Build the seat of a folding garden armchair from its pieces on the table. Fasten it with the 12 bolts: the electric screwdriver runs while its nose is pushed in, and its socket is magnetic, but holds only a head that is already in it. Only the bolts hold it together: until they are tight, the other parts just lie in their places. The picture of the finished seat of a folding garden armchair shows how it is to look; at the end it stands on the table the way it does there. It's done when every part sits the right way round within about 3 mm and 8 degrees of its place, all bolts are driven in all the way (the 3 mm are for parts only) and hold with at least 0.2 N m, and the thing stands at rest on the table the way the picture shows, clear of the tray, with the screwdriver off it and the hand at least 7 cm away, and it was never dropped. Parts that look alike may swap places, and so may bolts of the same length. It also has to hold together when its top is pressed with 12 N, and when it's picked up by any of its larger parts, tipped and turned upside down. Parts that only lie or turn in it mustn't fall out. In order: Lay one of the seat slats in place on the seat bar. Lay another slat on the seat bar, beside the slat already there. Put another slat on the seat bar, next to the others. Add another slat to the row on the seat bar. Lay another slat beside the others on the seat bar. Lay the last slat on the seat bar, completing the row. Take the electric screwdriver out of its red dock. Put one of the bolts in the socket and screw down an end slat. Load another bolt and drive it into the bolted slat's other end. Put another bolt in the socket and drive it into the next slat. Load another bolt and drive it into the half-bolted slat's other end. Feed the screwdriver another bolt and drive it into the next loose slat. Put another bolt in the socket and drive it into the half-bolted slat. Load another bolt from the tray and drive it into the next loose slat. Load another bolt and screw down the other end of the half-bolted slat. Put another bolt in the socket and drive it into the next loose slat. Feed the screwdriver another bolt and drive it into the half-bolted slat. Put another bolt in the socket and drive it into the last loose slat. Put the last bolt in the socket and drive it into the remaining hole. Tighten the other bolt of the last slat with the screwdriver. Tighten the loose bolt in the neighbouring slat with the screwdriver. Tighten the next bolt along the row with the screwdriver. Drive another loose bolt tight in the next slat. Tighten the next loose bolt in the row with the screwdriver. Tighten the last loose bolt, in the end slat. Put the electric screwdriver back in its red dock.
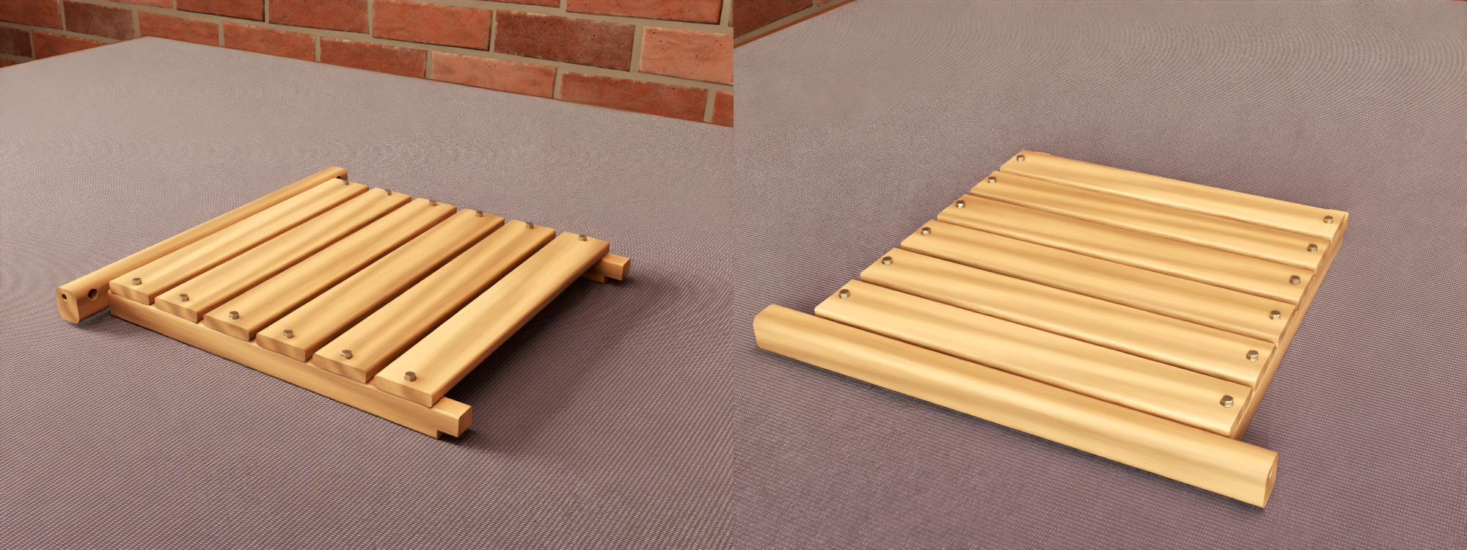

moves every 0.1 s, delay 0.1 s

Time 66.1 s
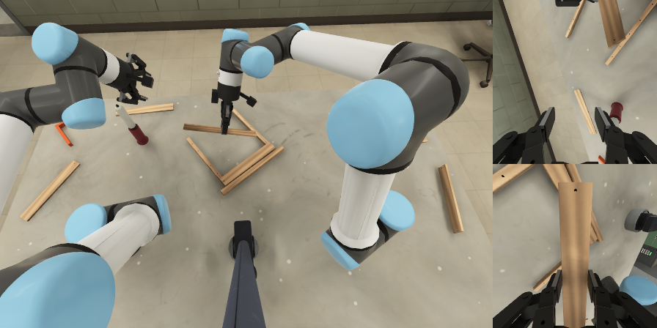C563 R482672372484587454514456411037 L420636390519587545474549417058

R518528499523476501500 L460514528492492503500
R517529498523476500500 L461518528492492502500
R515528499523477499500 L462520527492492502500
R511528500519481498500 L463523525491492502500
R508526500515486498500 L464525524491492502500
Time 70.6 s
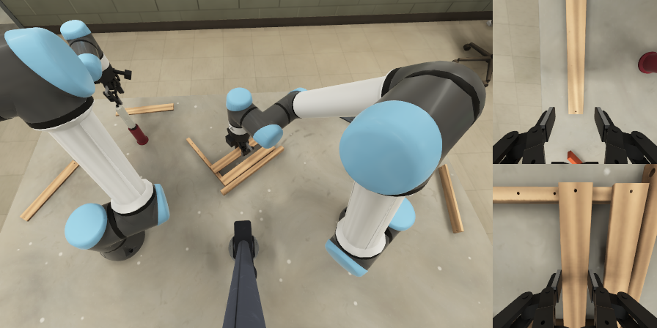C563 R495702369499600500562500422037 L369687427500600500511500401059

R500501499
R500501500500500500514
R500501500500500500508
hold
hold
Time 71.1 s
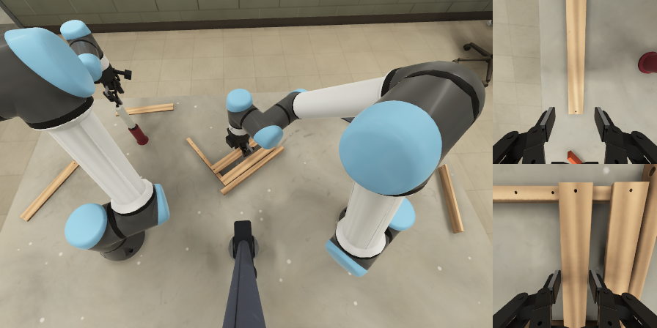C563 R495703368499600500562501422045 L369687427500600500511500401059

R500499500
R500497500
R500495500
R499493500500504500500
R498491501500510500500
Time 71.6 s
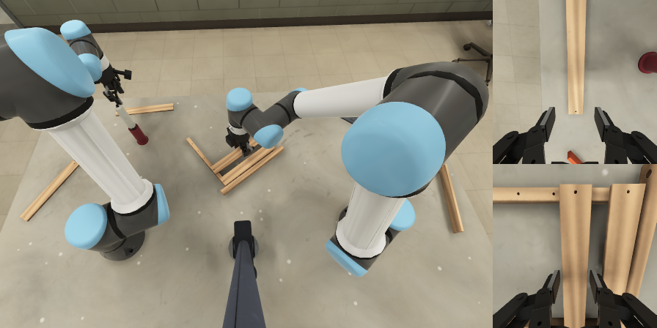C563 R495701368499600500562501421045 L369687427500600500511500401059

R497493502500518500500
R495497503500526499500
R495500503499531499500
R495501504500532500540
R494501504500532500500
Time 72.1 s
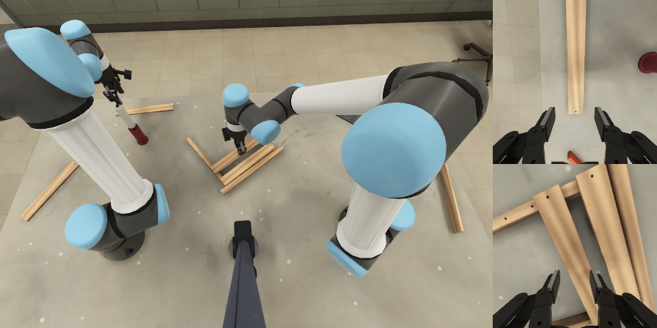C563 R493699370500600500522500402046 L369687427500600500511500401059

R494500504500531500500
R494501504500532500500
R494502504500532500500
R495503503500532500500
R495503503500532500500
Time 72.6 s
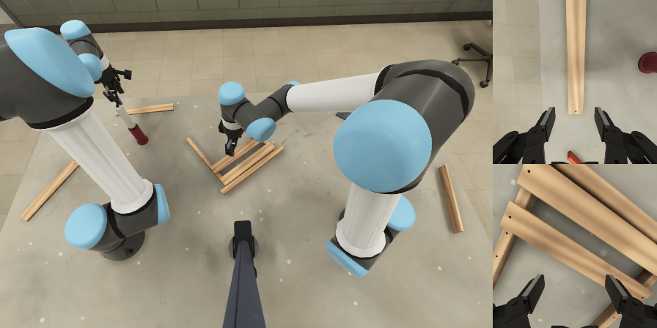C563 R490700372500600500462500407085 L369687427500600500511500401059

R494503504500531500500
R495504504500529500500
R497506502500521500500
R499508500500511500500
R501508498500504501500
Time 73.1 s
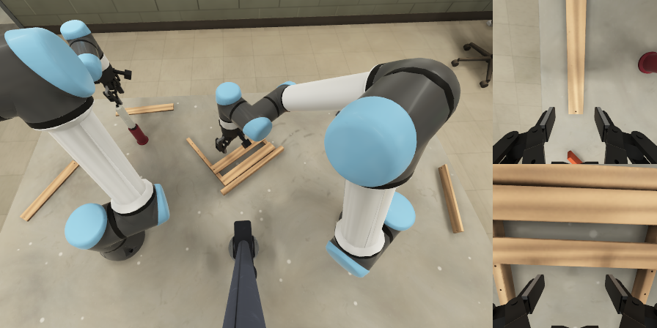C563 R488702374500600499423500436085 L369687427500600500511500401059

R502507498
R502505497501500500500
R502502497
R503500497500500500500
R503500497
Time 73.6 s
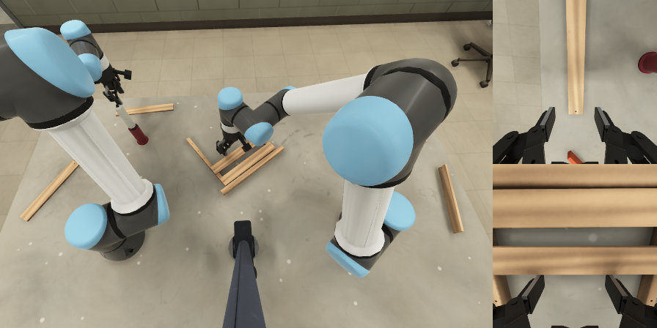C563 R488705372500600500422500438085 L369687427500600500511500401059

R502500497
R502500497
R503500497
R503500497
R502500498
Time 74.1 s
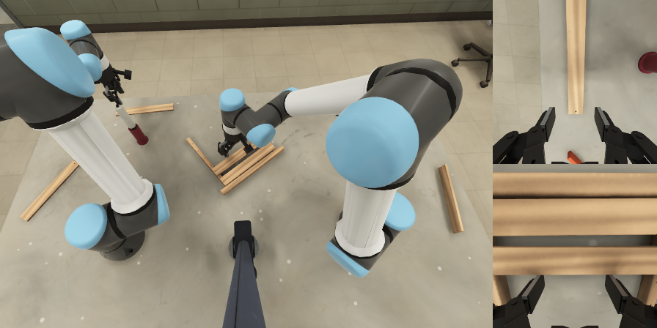C563 R490705371499600500422499438085 L369687427500600500511500401059

R501500498
hold
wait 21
R501500499
hold
hold
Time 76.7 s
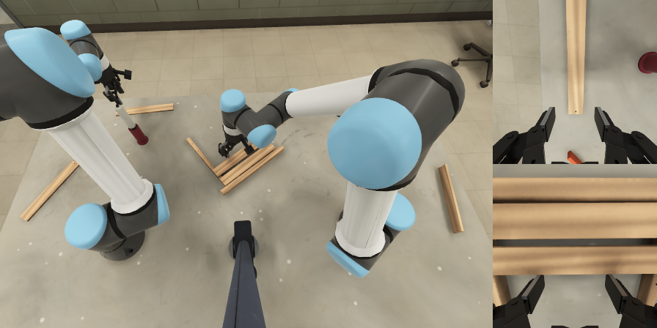C563 R491705370499600500422499438085 L369687427500600500511500401059

hold
R501500499
hold
R501500499500501500500
hold
hold
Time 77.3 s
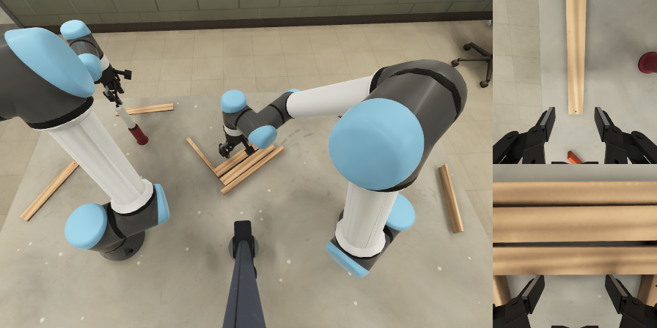C563 R491705369499600500421499439085 L369687427500600500511500401059

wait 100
L500502500
R499499501 L500508499
R499497502 L500517499
R498491503 L500527499
R498485504 L501533500
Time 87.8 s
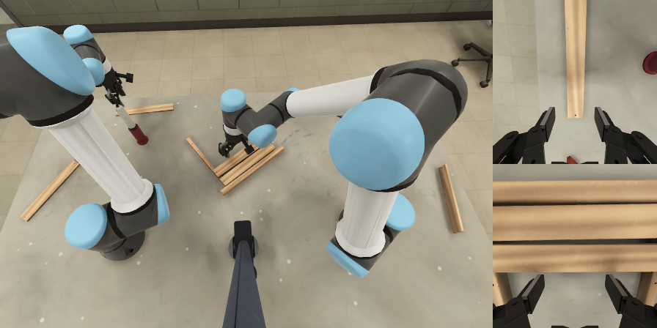C563 R491704370499600500421499439085 L369692427500600500511500401058

R502479509 L501531500
R508476514 L500524500
R518478520500501500500 L500516500
R528482525500503500500 L500511499
R536486526500504500500 L500507499
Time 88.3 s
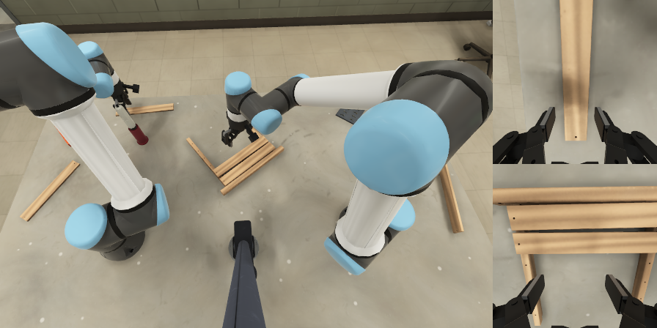C563 R496693377499600500420499440085 L369706427500600500511500401059

R541487523500505499500 L500504500500500499460
R545488518500506499500 L500501500500500499460
R547489514500506500500 L500500500500500500460
R549491510500506499500 L500500500500500500490
R549492506500507499500 L500500500500500500490
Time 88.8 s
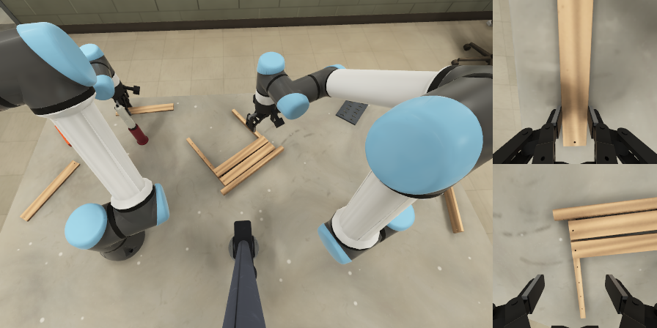C563 R520686387498600500415499448085 L369707427501600500511499401037

R549493503500507499500 L500500500500500500490
R550493500500506499460
R550494497500506499460
R549495495500506499460
R549496494500506499470
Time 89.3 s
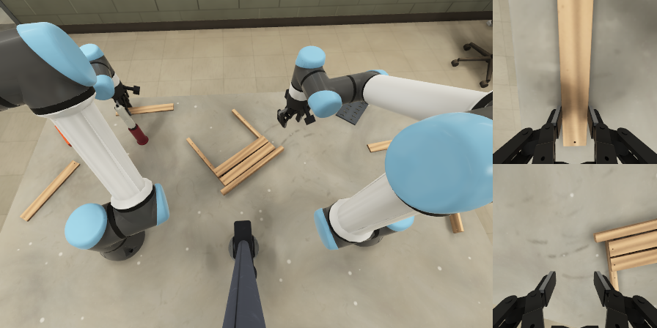C563 R545683387498600500409499458059 L369707427501600499511499401037

R549496492500507499500
R549496490500507499500
R549497489500506499500
R549498487499506498500
R549498486499506498500
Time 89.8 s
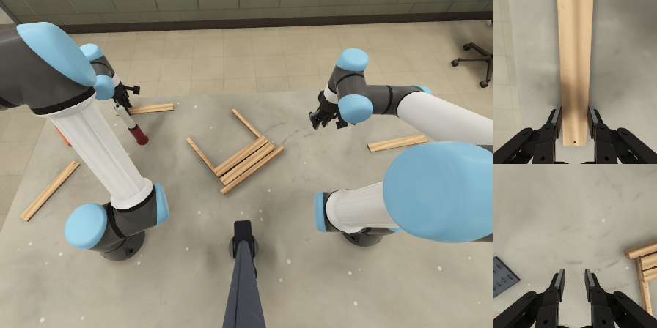C563 R571681382498600501405499469030 L369707427501600499511499401037

R548498485500506499500
R548498483500507499500
R547499481499507499500
R547500480499506499500
R546500478500506499500
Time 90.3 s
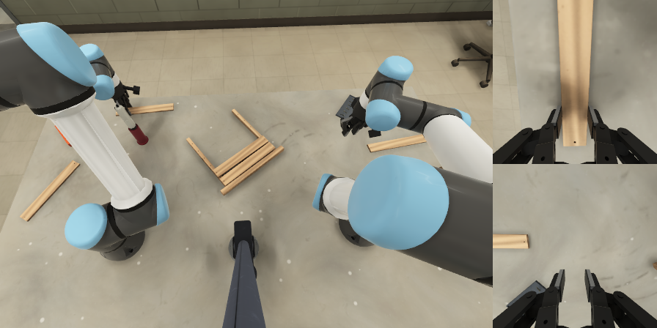C563 R600680372498600501402499481030 L369707427501600499511499401037

R546500477500506498500
R545500476499506498500
R543501473499507499500
R542502472499507499500
R542503471499506499500
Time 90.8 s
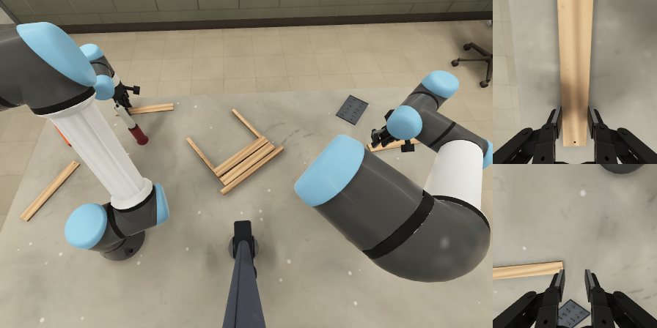C563 R624680358499600502400500493030 L369707426501600500511499401037

R540503470499506499500
R539504468499507499500
R537505466499507499500
R535505463499506499500
R532506461499506499500
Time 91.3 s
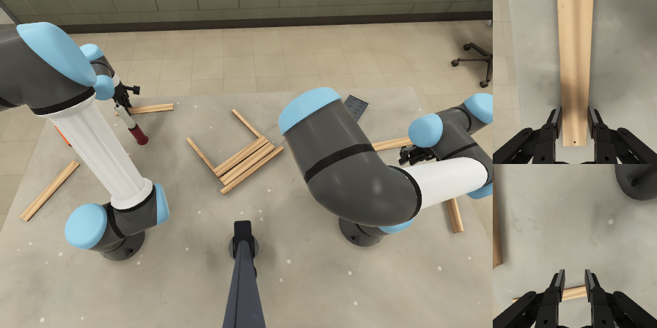C563 R645682340500600501400500505030 L369707426501600500511499401037

R529508459499506499500
R524509457499506499500
R519510456499506499500
R514511456499505499500
R510511459499504500500
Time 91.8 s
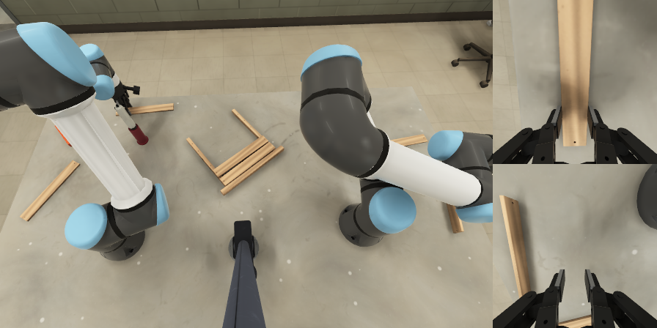C563 R658687317500600501401500516030 L369707427501600500511499401037

R505509468
R502507478
R501503489
hold
hold
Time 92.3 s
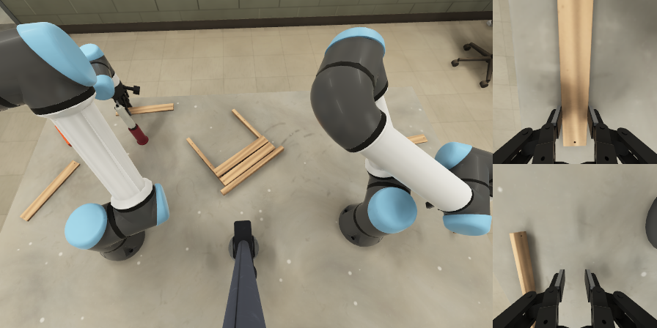C563 R659691304500600501402500519030 L369707427501600499511499401037

hold
R500500500
hold
L500500500
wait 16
L500498500
L500494500
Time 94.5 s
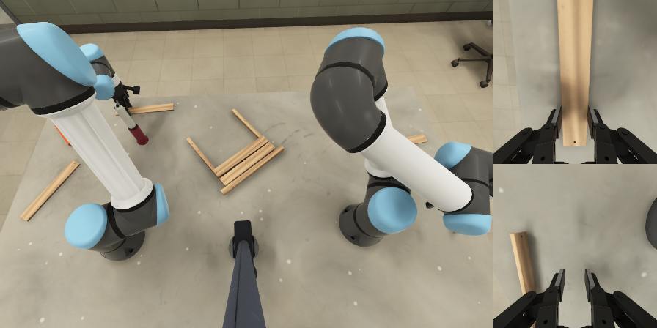C563 R659691304500600500402500519030 L369707427501600499511499401037

L500486499
L500477499
L501468499
L504461498500499500500
L509456496500498500500
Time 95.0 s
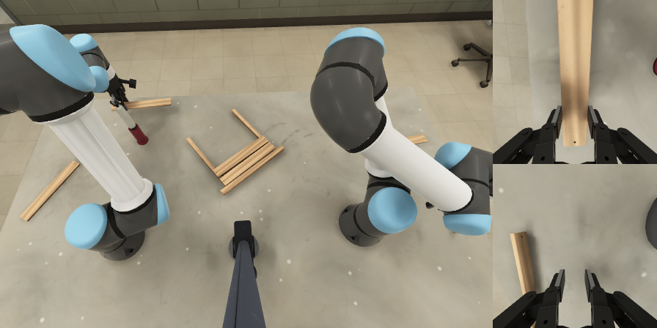C563 R659691304500600500402500519030 L369696426501600500511500401037

L514455493499497500500
L518454491499496500500
L523456488499495500500
L526460486499494499500
L530463484500494499500
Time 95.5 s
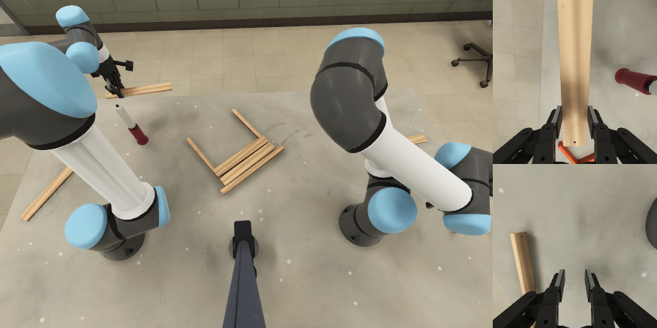C563 R659691304500600500402500519030 L379672421500600500519500402037

L533466482499495500500
L536470481499495500500
L538474479499494499500
L540478477500494499500
L541483477500495499500
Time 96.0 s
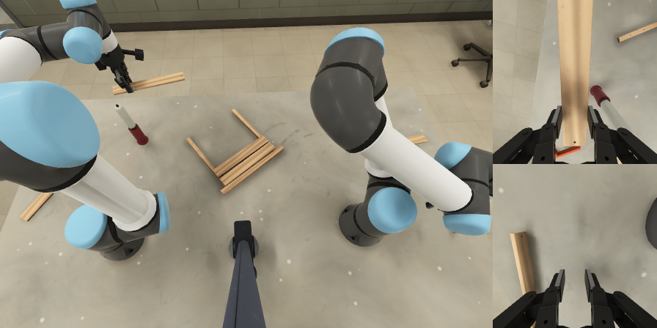C563 R659691304500600500402500519030 L397655410500600500530500404037

L542487477499495499500
L543491476499495500500
L544494476499495500500
L545498475500495499500
L544502476500495499500
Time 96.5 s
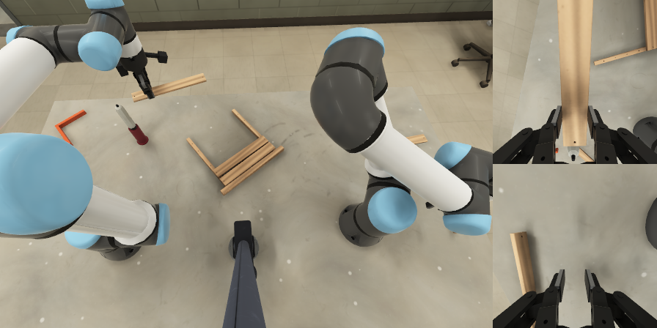C563 R659691304500600500402500519030 L421649396499600500539500408037

L543506476500494499500
L542511476499494499500
L542514477500495499500
L541518478500495499500
L541523479500495499500
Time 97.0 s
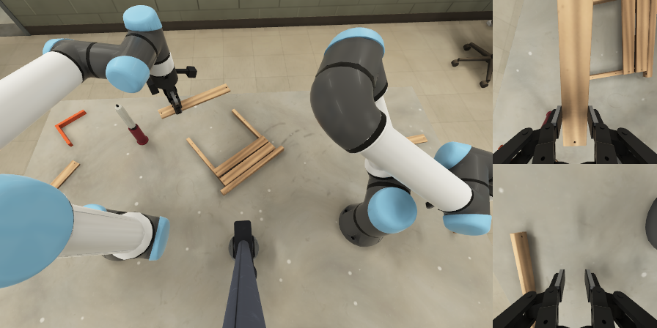C563 R659691304500600500402500519030 L441654384499600500547500412037

L538528479500495499500
L534532481500495499500
L531536483500494499500
L527539485500494499500
L522542488500495499500
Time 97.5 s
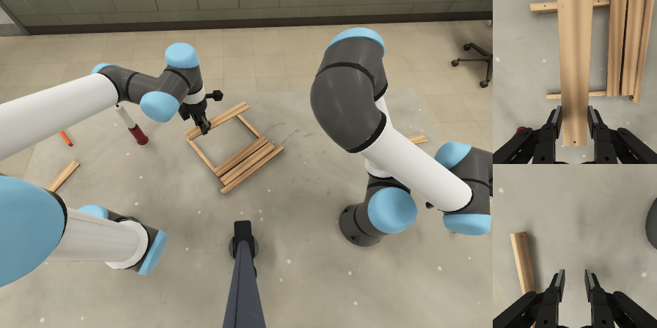C563 R659691304500600500402500519030 L461669373499600499556500417037

L517543491501496499500
L512541493501497499500
L509537495
L505528498
L501520500
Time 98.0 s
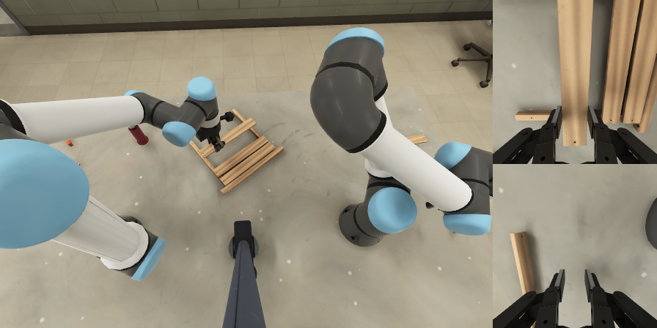C563 R659691304500600500402500519030 L470693368499600499562500421037

L500513500
L500508500
hold
hold
hold
hold
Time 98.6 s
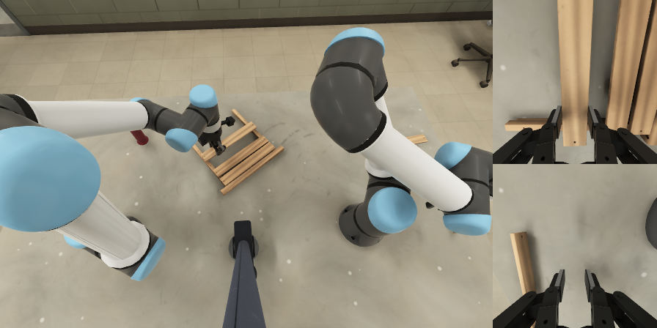C563 R659691304500600500402500519030 L470698368500600500562500421037

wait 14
L500501500
L501503499
L502505497
L504507495500499499500
L504508495
L503507496
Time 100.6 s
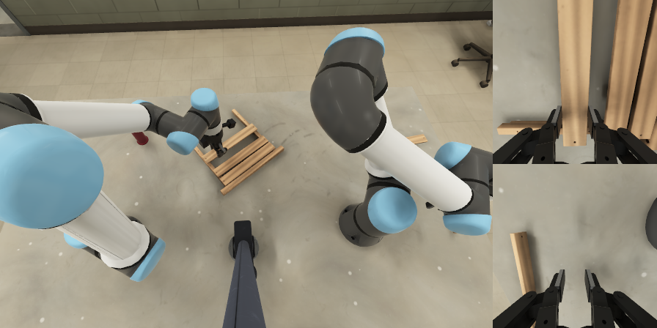C563 R659691304500600500402500519030 L472700366501600500562499422037

L503505497
hold
L501501499
L501501499
L502502499
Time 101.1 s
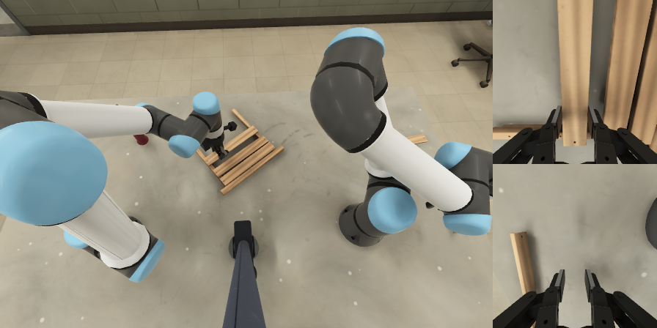C563 R659691304500600500402500519030 L472702365501600500562499422037

hold
L500501499500500500514
L500501499500500500508
hold
L500500500
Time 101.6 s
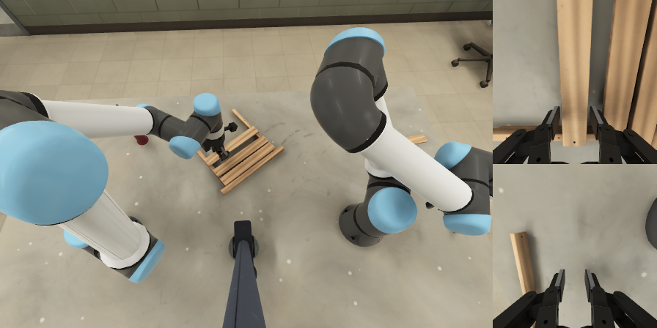C563 R659691304500600500402500519030 L473703365501600500562499422044

hold
L500499500
L500497500500501500500
L500493501
L501491502500505500500
L502492505500514500500
